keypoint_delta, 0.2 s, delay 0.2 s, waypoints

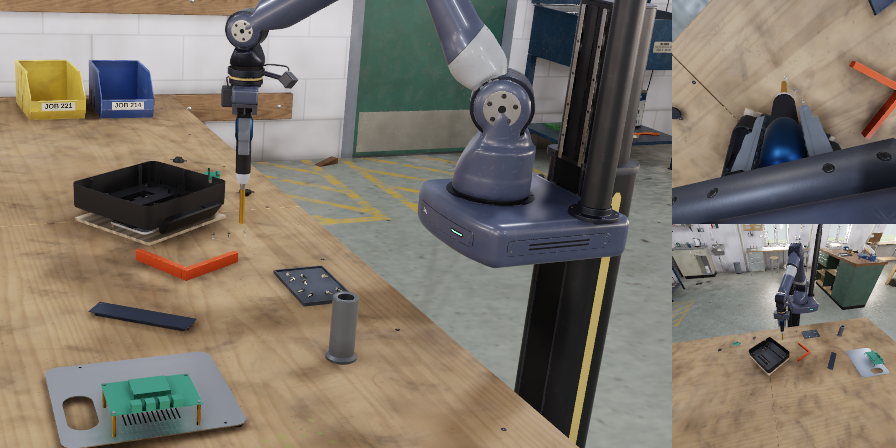R -141 480 1766, 2 100 0, 7 0 -100, 34. Base. Camera 664, 3 33 94, 100 -8 0

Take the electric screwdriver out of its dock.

R501505500501500466495501533 B500501500
